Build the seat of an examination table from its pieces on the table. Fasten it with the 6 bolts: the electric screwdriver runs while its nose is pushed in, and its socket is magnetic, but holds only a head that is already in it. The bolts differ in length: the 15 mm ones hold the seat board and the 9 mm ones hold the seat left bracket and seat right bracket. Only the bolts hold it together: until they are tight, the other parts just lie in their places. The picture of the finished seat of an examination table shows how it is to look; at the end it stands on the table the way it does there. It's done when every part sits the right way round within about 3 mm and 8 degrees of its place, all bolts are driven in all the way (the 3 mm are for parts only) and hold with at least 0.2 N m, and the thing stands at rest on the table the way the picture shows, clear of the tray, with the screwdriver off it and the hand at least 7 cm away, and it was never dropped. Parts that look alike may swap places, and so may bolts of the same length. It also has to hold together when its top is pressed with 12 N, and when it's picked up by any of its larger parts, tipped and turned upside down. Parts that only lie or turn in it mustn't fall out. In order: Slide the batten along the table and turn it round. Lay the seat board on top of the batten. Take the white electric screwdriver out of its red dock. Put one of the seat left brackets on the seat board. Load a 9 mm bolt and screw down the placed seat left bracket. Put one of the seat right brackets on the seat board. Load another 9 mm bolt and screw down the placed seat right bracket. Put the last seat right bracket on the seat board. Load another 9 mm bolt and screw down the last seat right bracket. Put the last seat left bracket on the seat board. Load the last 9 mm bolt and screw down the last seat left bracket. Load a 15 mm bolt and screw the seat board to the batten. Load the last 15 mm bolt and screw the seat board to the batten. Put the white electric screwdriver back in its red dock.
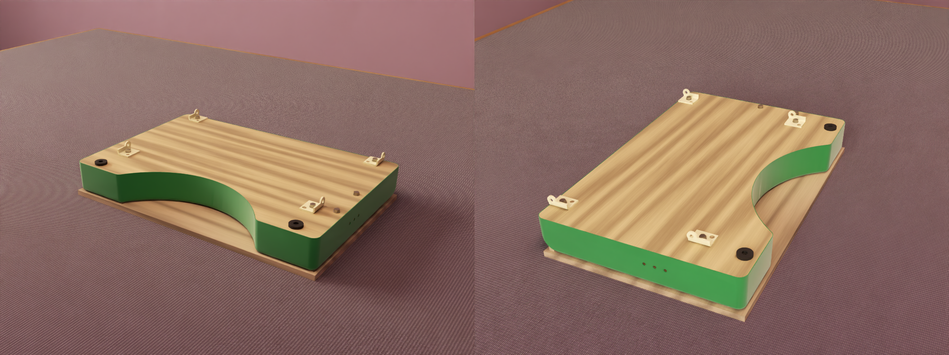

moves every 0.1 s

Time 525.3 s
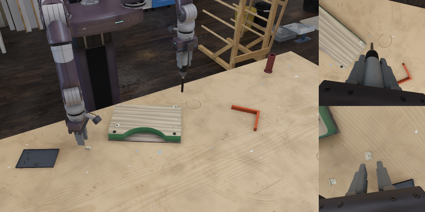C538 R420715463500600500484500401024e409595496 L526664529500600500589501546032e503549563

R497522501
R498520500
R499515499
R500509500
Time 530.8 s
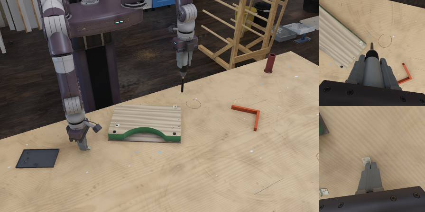C538 R420723462500600500484500401001e408605496 L526664529500600500589500546032e503549563

R500496501 L501496502
R500486501500498500500 L503489504
R500476501500491500500 L508484509
R499470502500476500500 L518490519
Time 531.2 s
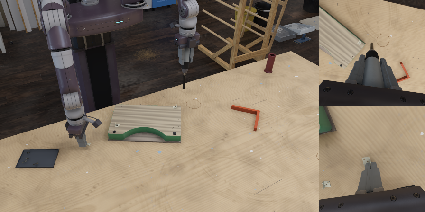C538 R420717462500600500494500400001e409600496 L529660532500600499589501546032e503547566

R500468504500463500500 L527498528
R504470506500457500500 L530504533
R509477509500455500500 L530506533
R514486514500455500500 L527506528501500499500
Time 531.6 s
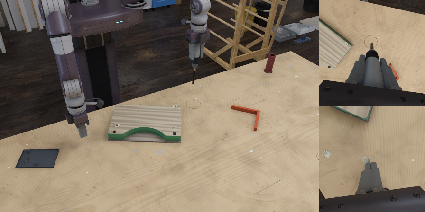C538 R423706465500600499555499417001e410588497 L542662545499600499589501546032e511548573

R519493519500455500500 L522505522
R521497523500456500500 L516503515
R521498524500455500500 L511501510
R522499523500455500500 L506500507
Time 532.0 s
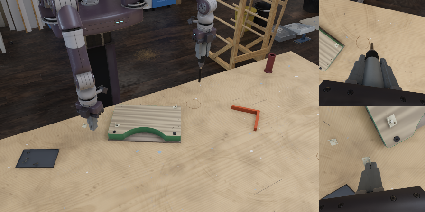C538 R432704475500600499595500470001e418584501 L549664550500600500589500546032e516550576

R523500523501456500500 L502500505
R524500523501456500500
R523500524500456500500
R523499524500455500500
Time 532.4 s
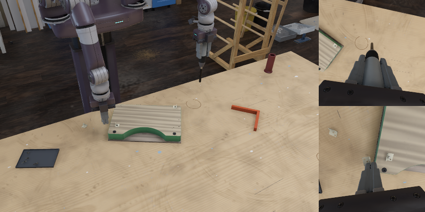C538 R443705485500600499593501536001e426583507 L549664551500600500589500546032e517550576

R524497523500455500500
R524498521500456499500
R525499521501455499500
R525499521501456500500
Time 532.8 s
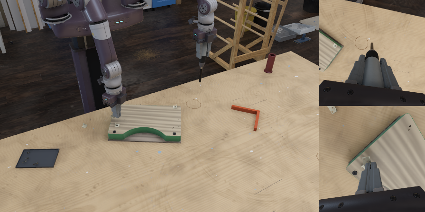C538 R455704494500600500550500587001e435583513 L549664551500600500589500546032e517550576

R524499522500456500500
R522499523500456500500
R522498523500456499500
R522498523500456499500
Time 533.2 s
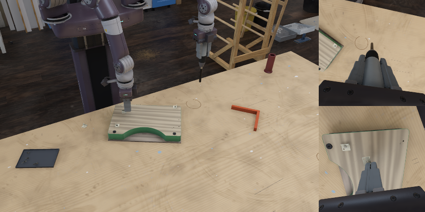C538 R465704503500600499485501599001e442583521 L549664551500600500589500546032e517550576

R522499523500456500500
R523500523500456500500
R523499522501456500500
R523499523501456499500
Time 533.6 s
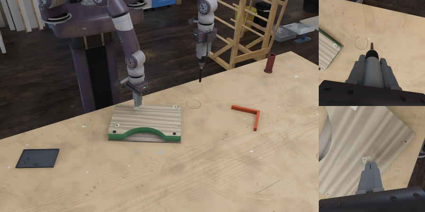C538 R476704513500600500427500568001e449584529 L549664551500600500589500546032e517550576

R522499523500457499500
R520498522500460499500
R516498519500466500500
R512498513500475500500
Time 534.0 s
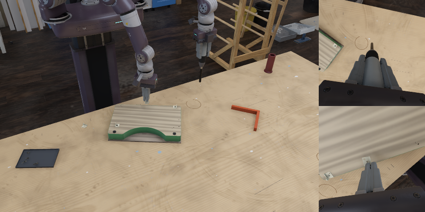C538 R484704522499600499402499518001e453586536 L549664551500600500589500546032e517550576

R508498508500484499500
R503499505500491499500
R500499503500495499500
hold
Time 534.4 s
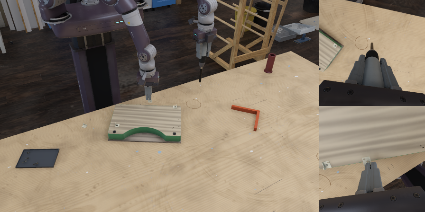C538 R486704523500600499400500506001e455586538 L549664551500600500589500546032e517550576

hold
hold
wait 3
B499498500
B493490500
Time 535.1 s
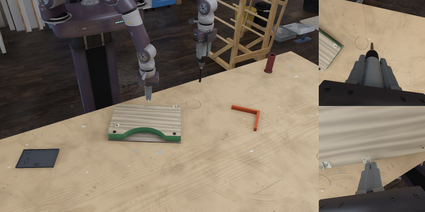C538 R486704523500600499400500506001e454586538 L549665551500600500589500546032e516550576

B484477500
R495498501500500500500 B477465500
B472457501
B470455501
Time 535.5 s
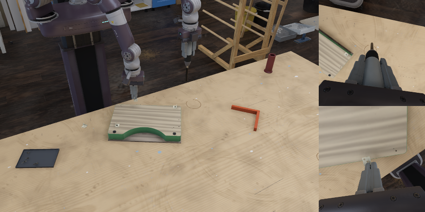C538 R466704526500600500400500506001e438585540 L529664554500600500589500546032e500549578

R500499500 B471457500
B476464500
B484475500
B493489500
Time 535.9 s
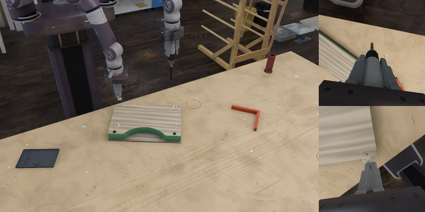C538 R450703527501600499400501506001e420586542 L513664555500600500589500546032e482550580

hold
hold
hold
hold
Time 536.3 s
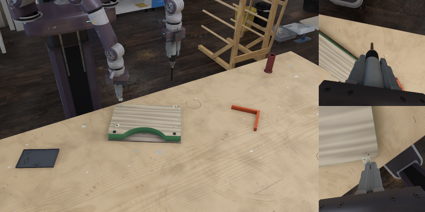C538 R452704527500600500400500506001e419586542 L515665555500600500589500546032e482550580

hold
hold
L499498500
hold
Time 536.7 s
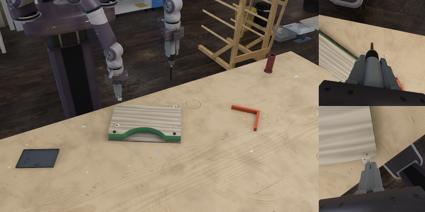C538 R451704527500600500400500506001e419586542 L514664555500600500589500546032e481550580

hold
hold
hold
hold
